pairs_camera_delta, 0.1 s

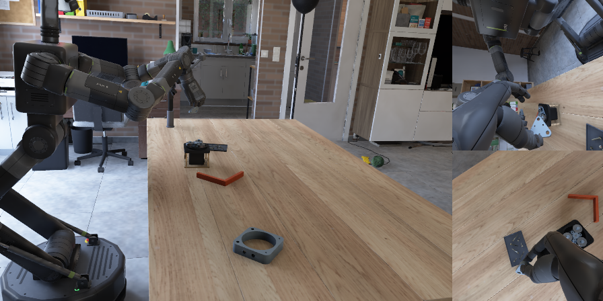R -125 -211 1650, -6 43 90, 61 73 -30, 0, tips 15 42 124, 16 53 125, 6 45 63, -11 43 56, -22 42 51. L -207 -275 1714, 38 90 -20, 69 -12 72, 75, tips 15 -2 125, 24 -92 126, 6 -91 125, -10 -40 66, -21 -39 60. Base. Camera 536, 5 -95 -31

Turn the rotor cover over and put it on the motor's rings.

R: position x=-8 y=-2 z=+7 rotation rx=+1.2 ry=-0.5 rz=+9.8 grip=+1 thumb thumb_x=+2 thumb_y=+9 thumb_z=-3 index index_x=+2 index_y=-8 index_z=-3 middle middle_x=+0 middle_y=+0 middle_z=+0 ring ring_x=+0 ring_y=+0 ring_z=+0 little little_x=+1 little_y=+0 little_z=+0 | L: position x=+6 y=+9 z=-7 rotation rx=+0.6 ry=+6.9 rz=-0.2 thumb thumb_x=+1 thumb_y=+0 thumb_z=+0 index index_x=+0 index_y=+0 index_z=+0 middle middle_x=+0 middle_y=+0 middle_z=+0 ring ring_x=+0 ring_y=+0 ring_z=+0 little little_x=+0 little_y=+0 little_z=+0 | base forward=+0 left=+0 turn_left=+0.0
